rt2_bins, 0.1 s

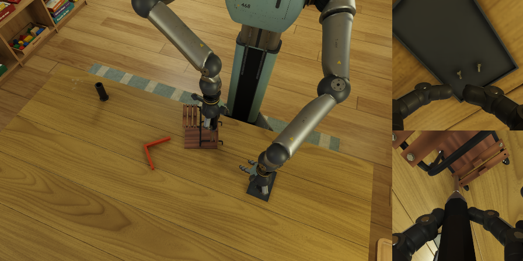R 495 -42 205, -1 10 -99, -98 19 3, 22, tips 0 -22 145, 23 77 145, 0 17 145, -23 78 145. L 613 206 35, -1 -1 -100, 71 70 -1, 9, tips 0 14 129, 23 -102 129, 0 -12 131, -23 -96 135. Base. Camera 1106 123 1143, -50 -20 -85, -37 93 0

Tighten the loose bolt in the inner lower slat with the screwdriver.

0 128 128 128 128 128 128 241 128 128 128 128 128 128 128 128 128 128 128 128 128 128 128 128 128 128 237 128 128 128 128 128 128 128 128 128 128 128 128 128 128 128
